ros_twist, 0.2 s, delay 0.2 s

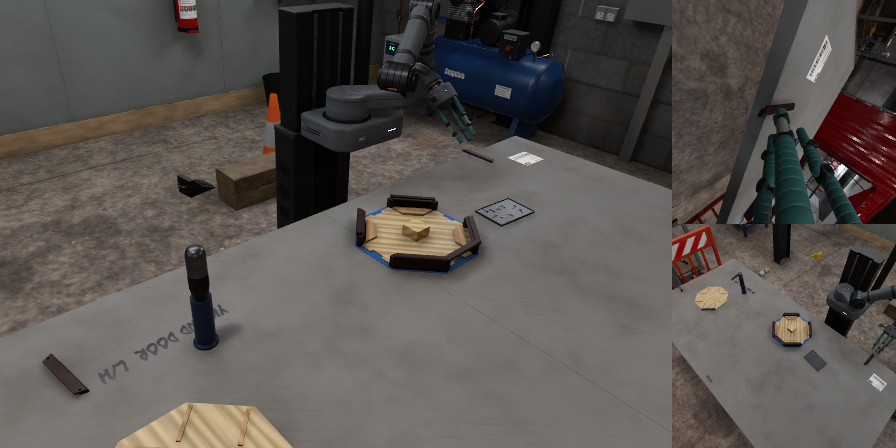R 216 439 59, 78 -1 -63, 28 90 33, 40. Base. Camera 1186 -1046 715, -63 57 -52, 65 76 4

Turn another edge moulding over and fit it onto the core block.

twist: {linear: {x: -0.071, y: -0.001, z: 0.004}, angular: {x: -0.60, y: -0.93, z: 0.24}}
gripper: {position: 0.035}
cmd_vel: {linear: {x: 0.000, y: 0.000}, angular: {z: 0.00}}
